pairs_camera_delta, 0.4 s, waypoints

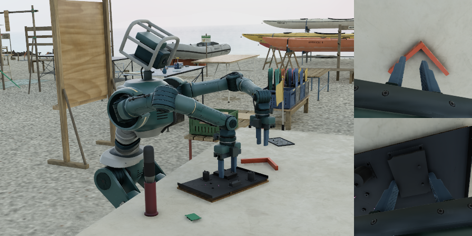R 204 221 1808, 3 98 20, 77 -15 62, 59. L 385 110 2021, 4 98 21, 64 14 -76, 29. Base. Camera 1379, -3 -98 -20

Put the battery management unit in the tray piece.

R: position x=+0 y=+3 z=+0 grip=-10 | L: position x=+0 y=+0 z=+0 | base forward=+0 left=+0 turn_left=+0.0
